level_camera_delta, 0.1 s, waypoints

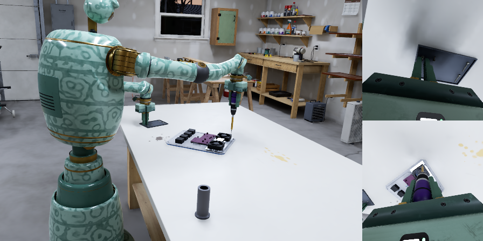R 287 357 1546, 0 100 0, 70 0 -71, 32. L -194 542 1757, 0 100 0, 78 0 63, 7. Base. Camera 557, 1 28 96, 100 -4 0

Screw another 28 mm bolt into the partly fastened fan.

R500506500500500500468 L500500500499500502501 B500500499
